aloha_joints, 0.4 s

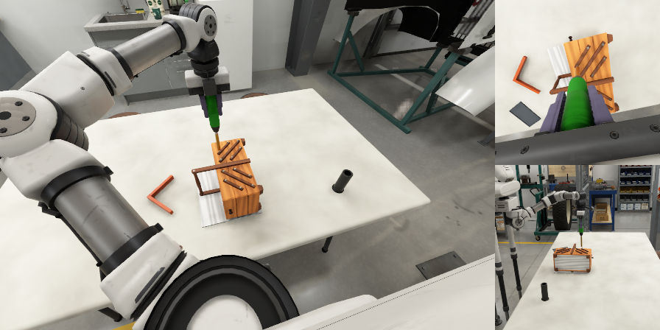R joints -43 113 83 90 67 96 -49, 759 -56 339, 0 0 -100, -2 -100 0, 32. Torso joints 641. Base. Head -16 49. Camera 245 -21 670, 63 -18 -76, -27 -96 0
[-0.744, 1.975, 1.445, 1.572, 1.164, 1.683, -0.860, 0.29, 0.641, 0.000, 0.000, 0.000, -0.277, 0.857]

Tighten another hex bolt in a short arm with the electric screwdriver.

[-0.738, 1.968, 1.454, 1.567, 1.173, 1.677, -0.855, 0.21, 0.642, 0.000, 0.000, 0.000, -0.276, 0.857]
